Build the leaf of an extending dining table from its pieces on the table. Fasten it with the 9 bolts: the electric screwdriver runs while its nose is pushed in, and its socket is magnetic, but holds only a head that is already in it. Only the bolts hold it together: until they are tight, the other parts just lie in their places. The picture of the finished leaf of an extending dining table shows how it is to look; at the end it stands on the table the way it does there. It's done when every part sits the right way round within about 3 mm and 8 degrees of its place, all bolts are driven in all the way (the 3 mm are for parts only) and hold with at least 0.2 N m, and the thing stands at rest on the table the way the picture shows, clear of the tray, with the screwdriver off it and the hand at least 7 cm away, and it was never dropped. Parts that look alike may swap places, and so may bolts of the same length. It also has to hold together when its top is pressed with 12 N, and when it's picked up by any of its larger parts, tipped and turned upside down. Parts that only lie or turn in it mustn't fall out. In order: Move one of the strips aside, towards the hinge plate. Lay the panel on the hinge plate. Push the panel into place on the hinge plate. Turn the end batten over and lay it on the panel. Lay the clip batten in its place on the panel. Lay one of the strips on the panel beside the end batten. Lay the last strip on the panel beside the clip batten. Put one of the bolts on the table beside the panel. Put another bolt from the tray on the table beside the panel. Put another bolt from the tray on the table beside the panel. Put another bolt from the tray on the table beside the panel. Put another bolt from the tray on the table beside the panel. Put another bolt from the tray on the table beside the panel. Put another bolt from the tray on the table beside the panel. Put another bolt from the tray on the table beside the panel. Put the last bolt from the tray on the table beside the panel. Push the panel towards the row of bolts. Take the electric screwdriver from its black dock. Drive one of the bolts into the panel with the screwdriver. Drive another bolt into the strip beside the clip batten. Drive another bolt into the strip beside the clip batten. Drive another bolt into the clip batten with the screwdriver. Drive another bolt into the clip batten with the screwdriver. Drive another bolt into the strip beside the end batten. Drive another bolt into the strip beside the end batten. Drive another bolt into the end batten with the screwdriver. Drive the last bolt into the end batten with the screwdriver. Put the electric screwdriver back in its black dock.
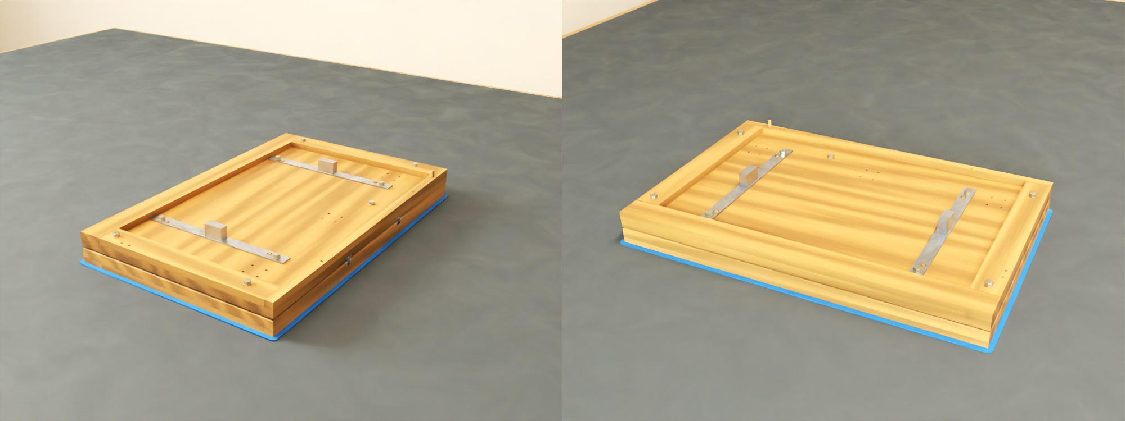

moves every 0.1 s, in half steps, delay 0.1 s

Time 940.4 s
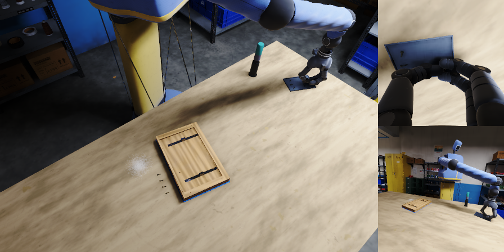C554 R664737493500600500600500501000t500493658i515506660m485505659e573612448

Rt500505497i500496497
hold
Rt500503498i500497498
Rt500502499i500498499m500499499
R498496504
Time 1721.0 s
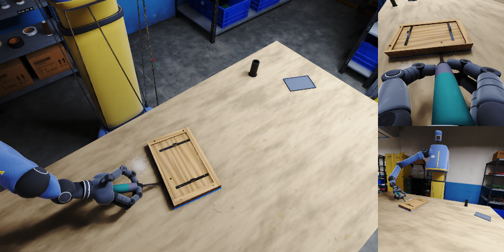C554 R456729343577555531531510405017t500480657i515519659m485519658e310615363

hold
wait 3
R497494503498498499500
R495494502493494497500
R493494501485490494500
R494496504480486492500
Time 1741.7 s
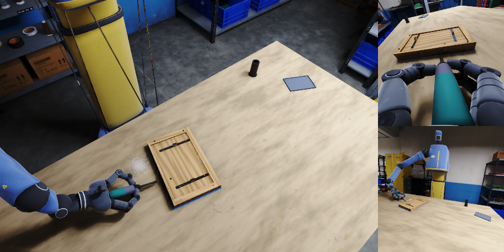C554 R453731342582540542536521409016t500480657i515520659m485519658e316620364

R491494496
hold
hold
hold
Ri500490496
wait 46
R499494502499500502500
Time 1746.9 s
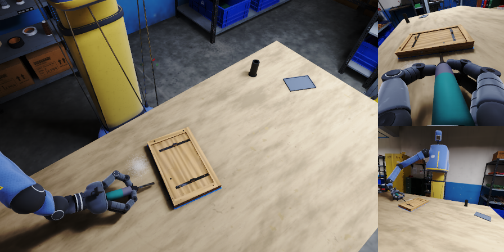C554 R451731341582540542537521409017t500480657i515520659m485519658e315620363

R498494504498502506500
R501490507498504510500
R503488510498506516500
R506486511496508520500
R508486512496510520500
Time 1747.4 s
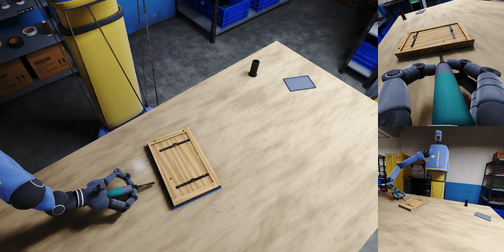C554 R452730342579549538531523408017t500480657i515520659m485519658e312617363

R508486512496508516500
R503488508497504512500
hold
hold
hold
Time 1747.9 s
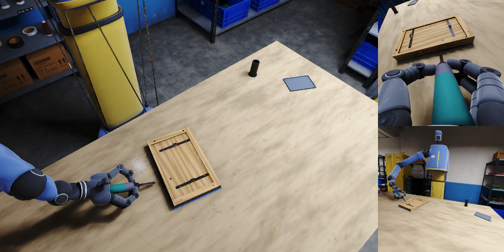C554 R453729343576556534525524406016t500480657i515520659m485519658e310615363

R501496503
hold
hold
hold
hold
hold
hold
hold
hold
Rt500513492
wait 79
R503496503
R507496503
R511496505
R509496506
R506498507498498499500
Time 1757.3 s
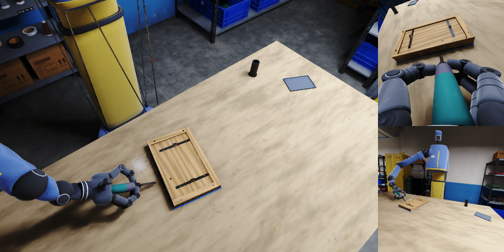C554 R454729344576556535525524406016t500480657i515520659m485519658e311616363

R505498504
R503500503
R501502503
R501502503
R499496502
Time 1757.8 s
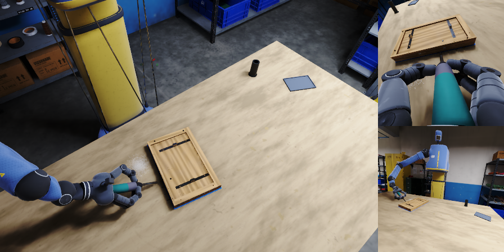C554 R455730344576555535526523406016t500480657i515520659m485519658e312616363

R501492503
hold
R501494503
hold
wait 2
R501494503
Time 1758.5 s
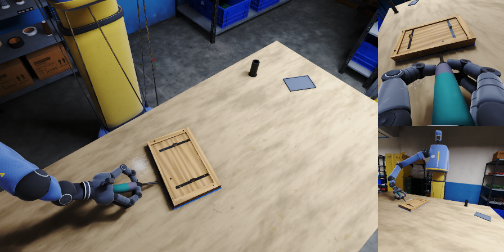C554 R455729344576555535526523406016t500480657i515520659m485519658e312616363

R502492505
R504492506
R506494507
R507496505
R507496505
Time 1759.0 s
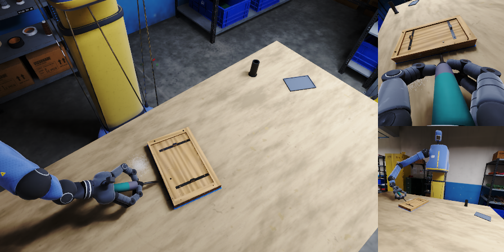C554 R456729345576555535526523406016t500480657i515520659m485519658e312616363

R505496504
R505496504
R505496504
hold
R501498503
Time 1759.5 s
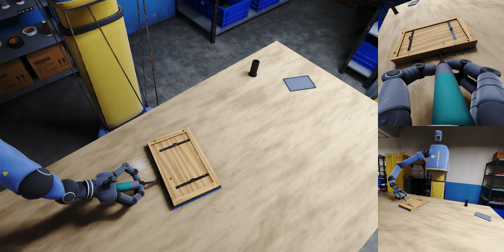C554 R458729345576555535526523406016t500480657i515520659m485519658e313617363

hold
R501498503503504503500
R503496503516512509500
R502496505514510508500
R501496503484488491500
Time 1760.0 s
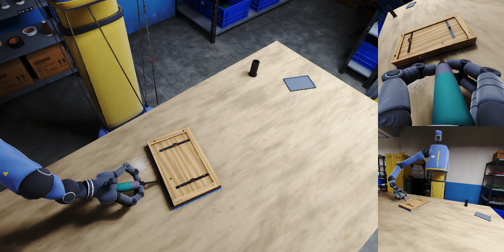C554 R458729345575556535520531407016t500480657i515520659m485519658e313618363

R501498503464474481500
R503496503483490493500
R502496505511508505500
R499498502514510502500
R497502501509504493500
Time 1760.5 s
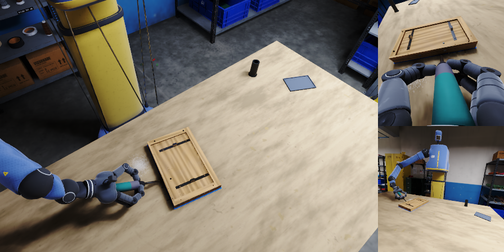C554 R457729345576555535527522406016t500480657i515520659m485519658e313617363

R497504501505498487500
R497506501503498486500
R499506502502498486500i500490495
R498504504499498487500
R498502504501498487500
